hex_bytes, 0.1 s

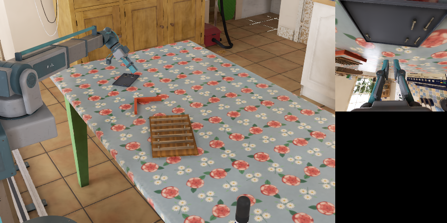R -195 846 1934, 61 73 -30, 28 15 95, 11. Base. Camera 914, -1 50 87, 100 2 0

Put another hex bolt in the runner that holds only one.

8698507F07E57E4872E01800800800
